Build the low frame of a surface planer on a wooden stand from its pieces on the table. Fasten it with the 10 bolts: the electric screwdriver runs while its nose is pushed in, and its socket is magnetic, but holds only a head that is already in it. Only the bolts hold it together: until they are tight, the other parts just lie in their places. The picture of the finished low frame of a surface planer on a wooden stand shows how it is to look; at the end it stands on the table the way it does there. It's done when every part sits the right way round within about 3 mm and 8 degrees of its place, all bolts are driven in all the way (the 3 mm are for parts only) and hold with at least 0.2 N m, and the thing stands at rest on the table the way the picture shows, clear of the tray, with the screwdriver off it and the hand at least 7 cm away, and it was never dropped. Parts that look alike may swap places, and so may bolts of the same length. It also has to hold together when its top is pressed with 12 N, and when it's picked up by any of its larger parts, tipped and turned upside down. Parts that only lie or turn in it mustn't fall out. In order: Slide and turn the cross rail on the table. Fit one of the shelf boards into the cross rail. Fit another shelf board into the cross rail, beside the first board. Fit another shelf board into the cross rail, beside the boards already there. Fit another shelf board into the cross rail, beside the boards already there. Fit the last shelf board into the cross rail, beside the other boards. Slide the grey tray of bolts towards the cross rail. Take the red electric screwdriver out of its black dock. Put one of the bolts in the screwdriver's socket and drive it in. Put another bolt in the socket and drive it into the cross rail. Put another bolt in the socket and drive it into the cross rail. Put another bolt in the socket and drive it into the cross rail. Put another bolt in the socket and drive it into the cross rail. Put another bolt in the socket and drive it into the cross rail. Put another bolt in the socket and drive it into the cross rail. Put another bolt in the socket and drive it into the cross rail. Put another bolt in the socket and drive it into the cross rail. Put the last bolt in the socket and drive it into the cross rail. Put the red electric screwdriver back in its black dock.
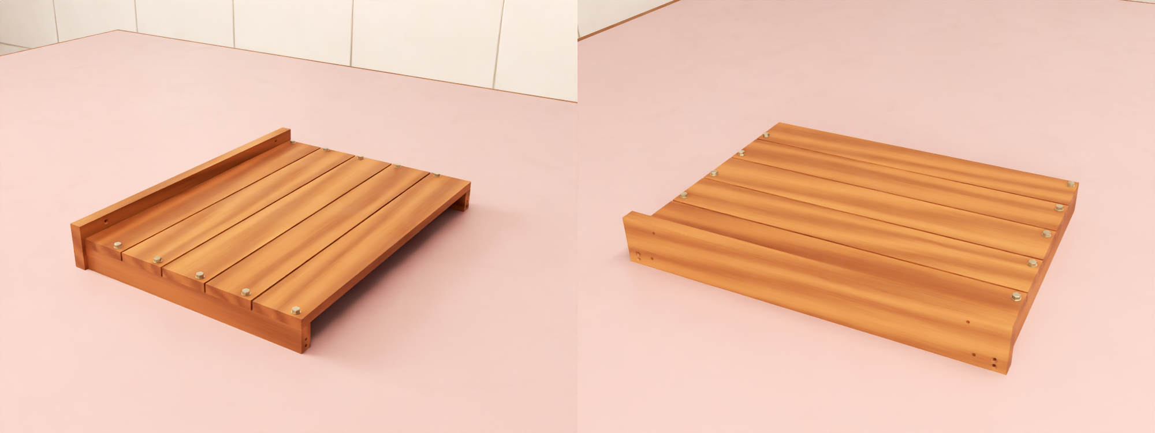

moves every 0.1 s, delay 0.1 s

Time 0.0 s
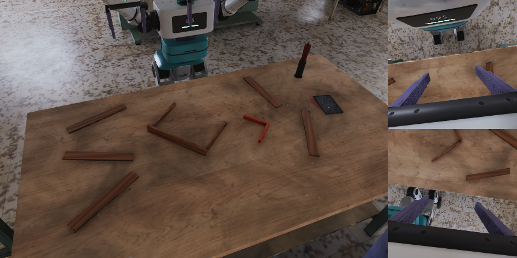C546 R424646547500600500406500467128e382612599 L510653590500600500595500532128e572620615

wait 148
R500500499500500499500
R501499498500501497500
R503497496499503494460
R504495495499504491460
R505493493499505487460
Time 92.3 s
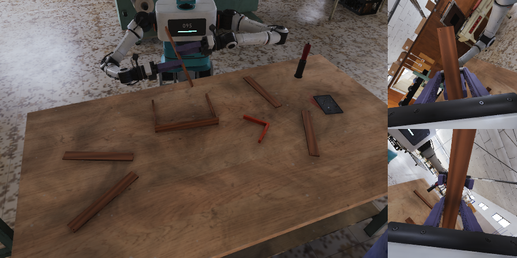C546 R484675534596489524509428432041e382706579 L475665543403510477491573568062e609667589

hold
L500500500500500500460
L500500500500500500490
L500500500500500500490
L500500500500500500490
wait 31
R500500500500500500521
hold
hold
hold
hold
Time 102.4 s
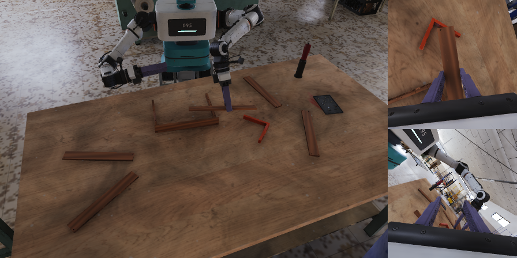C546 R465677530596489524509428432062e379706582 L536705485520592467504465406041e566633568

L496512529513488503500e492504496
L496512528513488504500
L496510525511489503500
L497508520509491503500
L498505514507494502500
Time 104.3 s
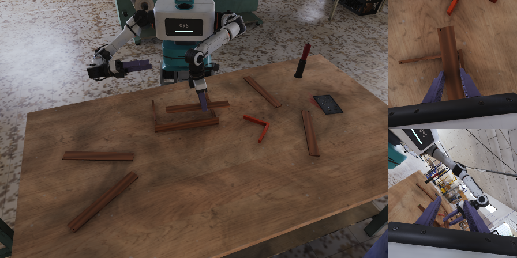C546 R442677537599489504495428431062e368706602 L504713498518598499513497401041e545640556

R497500502500501500500 L494500499 B500500452
R508499497500498500500 L510500500500498501500 B500500467
R517500491500495500500 L524500500500495501500 B500500486
R523500488500493500500 L532500500500494501500e530491499
R522500490500494500500 L530500501500494500500
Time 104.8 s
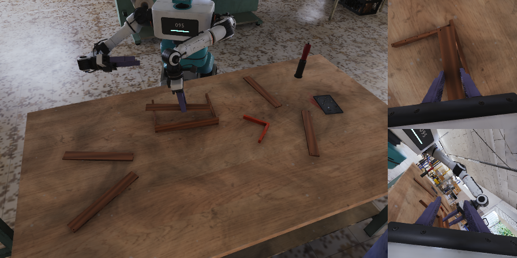C546 R431677542599489494488428432062e363706620 L488713497517598496502496400041e531640548

R513500494500497500500 L520499501
R505500497500499500500 L508499501
L502499500500499500500
R500500500 L500500500
R500500500500500500500
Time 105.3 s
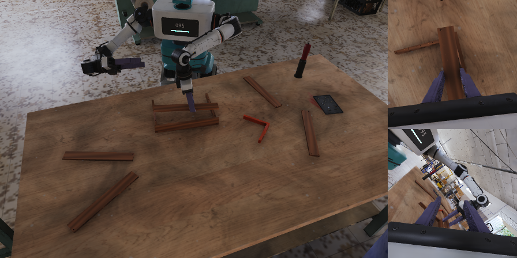C546 R436677539599489498491428431062e367707612 L496713497518598497507496400041e540638548

R500500500
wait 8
L500500500
L500501500
L499503500
L499504500
L499503500
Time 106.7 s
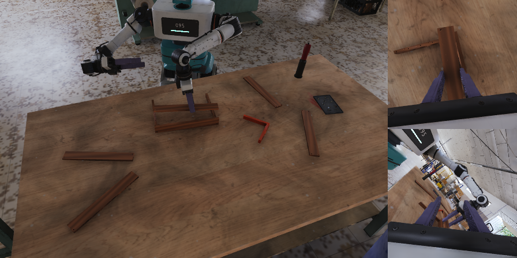C546 R436677539599489498491428431062e367707612 L495714497518598497507496400041e540638548

L499502500
hold
L500501500
hold
hold
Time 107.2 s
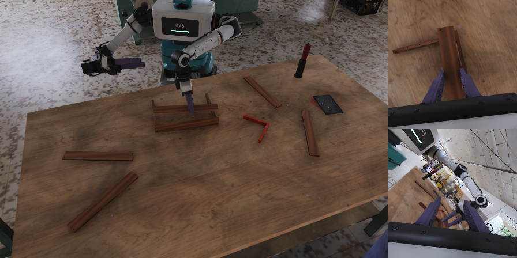C546 R436677539599489498491428431062e367707612 L495715497518598497507496400041e539639548

hold
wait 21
L500502500
L500504500
L500509500
L500513500
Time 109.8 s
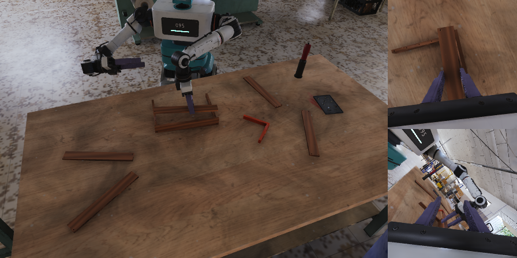C546 R436677539599489498491428431062e367707612 L495716497517598497507496400041e539640548

L500517500
L500518500501500500500
L500518500
L499515500
L499511501
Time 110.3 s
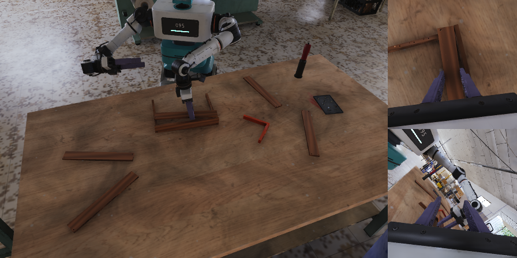C546 R436677539599489498491428431062e367707612 L495726497518598499508497400041e539644546

L500508500e497500500
L501506499
L500504499
hold
L500502499
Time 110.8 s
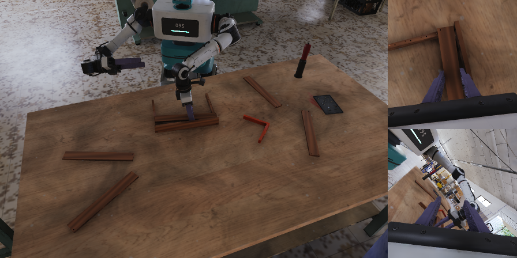C546 R436677539599489498491428431062e367707612 L495730497518598498507497400041e538646546

hold
hold
hold
L500501500500500500500
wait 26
L500501500500500500514
L500501500500500500504
hold
L500500500
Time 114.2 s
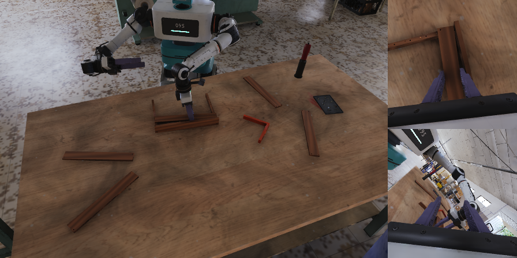C546 R436677539599489499491428431062e367707612 L495730496518598498508496400041e538646546

L500498500
L501494499
L500490500
L501489502498499500500
L502490504497497500500
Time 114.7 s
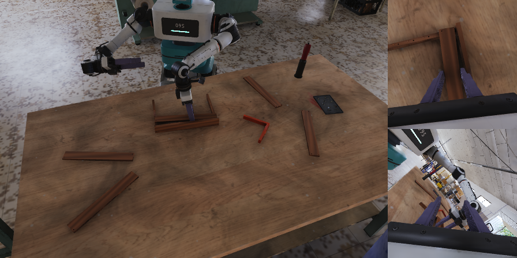C546 R436677539599489498491428431062e367707612 L495727497518598498508496400045e538645546

L503492505496496500500
L503495505494495499480
L503497505494495499500
L503498505495495499500
L502500504497497500500
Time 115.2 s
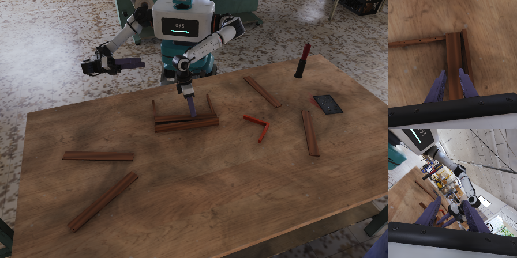C546 R436677539599489499491428431062e367707612 L497724499520597490516486402026e543639548

L501501502498498500500
L501502500
L500503500
L500505500
L500506500
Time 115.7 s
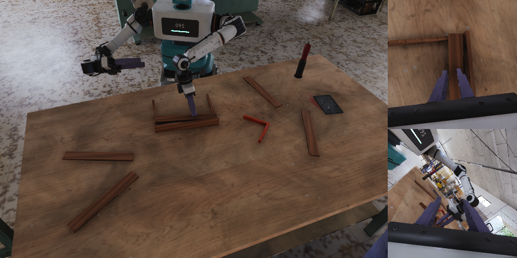C546 R436677539599489499491428431062e367707612 L497725500520597487519484403025e544638548

L500506501
L499506501
L500504499
L501502497
L501502496
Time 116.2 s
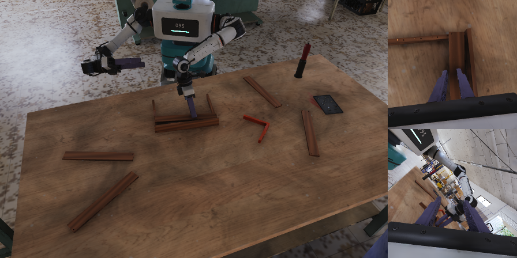C546 R436677539599489499491428431062e367707612 L497727500520597487519484403025e544639548

L501502494
L502502494
L502503494
L502503494
L502503494
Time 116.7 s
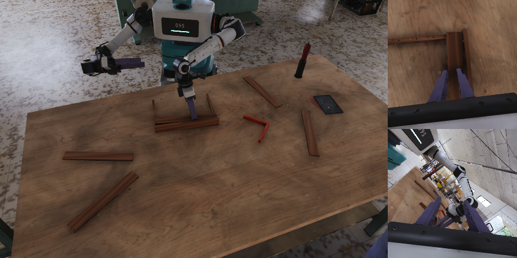C546 R436677539599489498491428432062e367707612 L498727497520597487519484403025e543641547

L502504495
L502504496
L502504497
hold
hold
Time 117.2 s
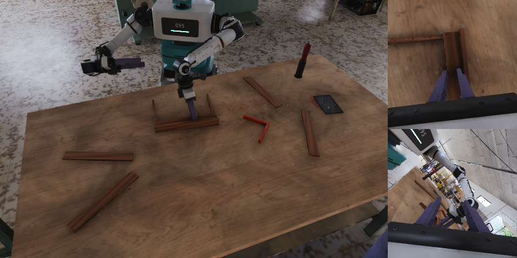C546 R436677539599489498491428432062e367707612 L498727495520597487519483403025e543642547

hold
L501504500
L501504502
L501502502e499497501
L501500503
L500496502
L498491500502500500536
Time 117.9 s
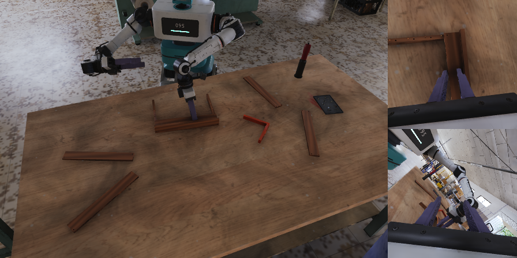C546 R436677539599489499491428431062e367707612 L498727496520597487519483403025e543641547

L494484497504500501500
L489479495506500501500
L487476493507500501500
L486476492508500501500
L489481494507500501500
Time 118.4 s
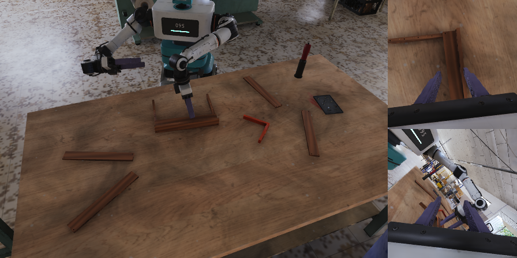C546 R436677539599489498491428431062e367707612 L493717493519598497519494402062e536642547

L493487497505500501500
L497493498502500501500
hold
hold
L500500500
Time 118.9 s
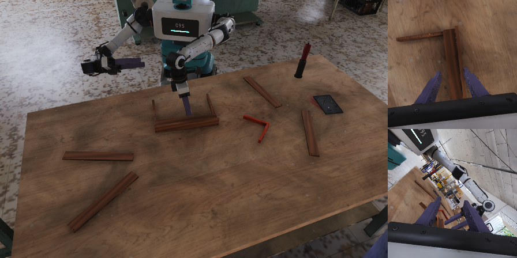C546 R436677539599489499491428431062e367707612 L490712492517598504519500402062e527645548

hold
hold
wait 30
L499501501499500500463
L499504501498500499500
L498506501497501499500
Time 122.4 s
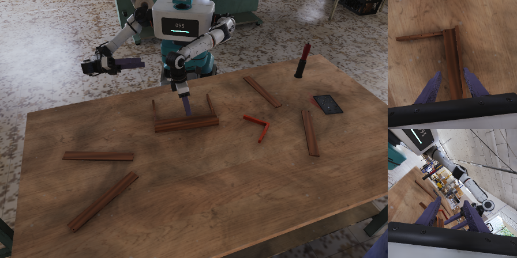C546 R436677539599489498491428431062e367707612 L490712492517598502519499402062e527645548

L498509501496501499500e507492501
L498510502494500499500
L498511503494500499500
L497511503495501499500
L498512502496501499500
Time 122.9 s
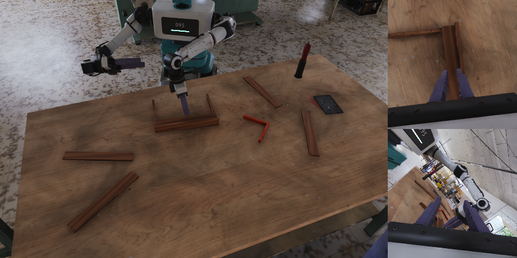C546 R436677539599489498491428431062e367707612 L489718493520598493518489402025e531641548

L498513502496500500500
L498513501497500500500
L499512500
L499511500
L500510500
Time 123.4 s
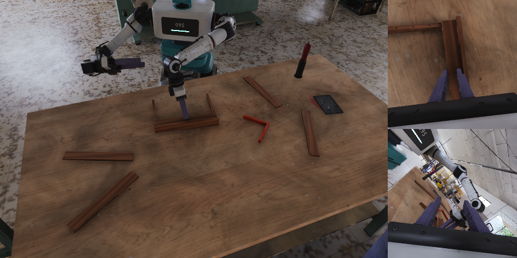C546 R436677539599489498491428431062e367707612 L488724494520597488517484403025e533642547

L500508500
L501507500
L501505499
L501503498
L502504496
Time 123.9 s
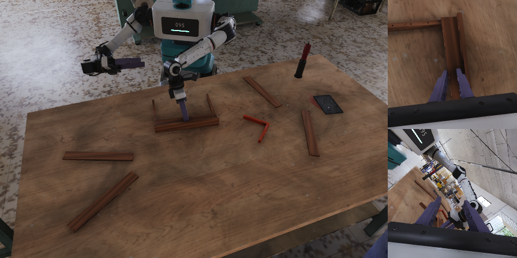C546 R436677539599489499491428432062e367707612 L488727494520597487517484403024e533644547

L502504496
L501504497
hold
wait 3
L501503499
L501503500
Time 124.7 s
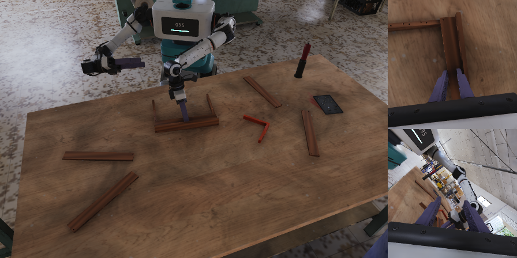C546 R436677540599489499491428432062e367707612 L488728493520597488517484403025e532645547

L501501501
L501497502
L501493502501500500537
L501485500503500501500e497494503
L503479497505500501500
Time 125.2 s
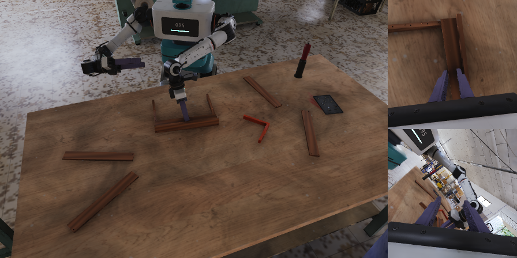C546 R436677539599489499491428431062e367707612 L488726494520597488517484403025e533644547

L504475496507500501500
L504474496509500501500
L503479497508500501500
L501486498505500501500
L501492499503500501500
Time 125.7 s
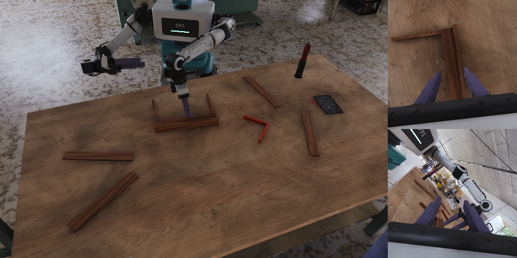C546 R436677539599489498491428431062e367707612 L490714492518598501517498402062e528644548

L500497500501500500500
hold
hold
hold
hold
hold
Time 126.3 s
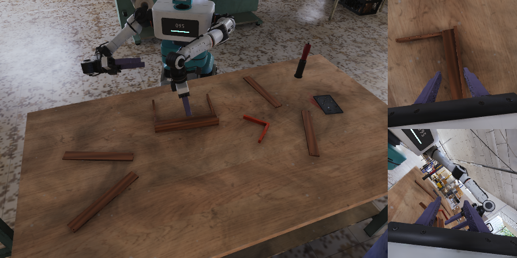C546 R436677539599489498491428431062e367707612 L490712492517598503517500401062e526645548

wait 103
L502500499
L507500500499498501500
L515499500498496502500
L525498501497494503500e537484500
L535499502497492503500
L543499502496490504500
